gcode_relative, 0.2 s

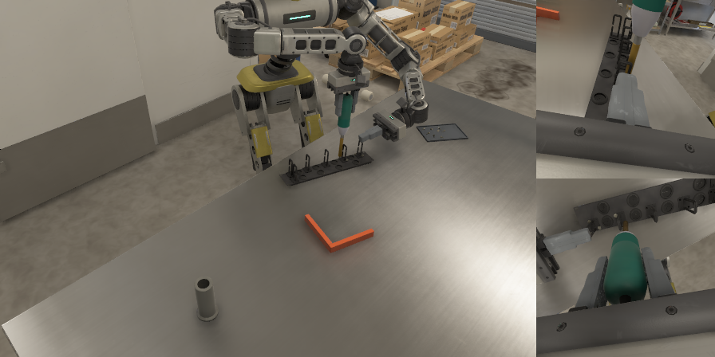R 447 -12 947, 0 1 -100, 1 -100 -1, 36. L 456 63 836, 1 -98 -22, -100 -1 -1, 0. Base. Camera 1400 -678 1590, -72 32 -62, 40 92 0

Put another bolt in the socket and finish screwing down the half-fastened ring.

T1 G91 G1 X-0.2 Y0.7 Z-2.2 A0.0 B0.0 C0.0 S26.1
T2 G91 G1 X0.0 Y0.0 Z0.0 A0.0 B0.0 C0.0 S0.4
